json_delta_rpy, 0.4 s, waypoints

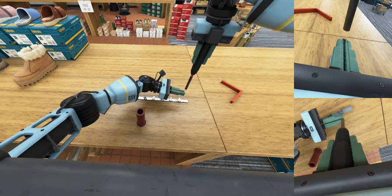R 561 -179 1041, -2 1 -100, -17 -99 -1, 27. L 560 -168 847, -14 -98 -13, -99 14 0, 2. Base. Camera 203 4 1258, 60 3 -80, 5 -100 0

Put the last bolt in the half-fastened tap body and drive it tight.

{"right": {"position": {"x": -2.5, "y": 0.4, "z": -13.0}, "grip": 0.00}, "left": {"position": {"x": -0.3, "y": 0.0, "z": 0.2}, "grip": 0.00}, "base": {"forward": 0.0, "left": -0.2, "turn_left": 0.0}}
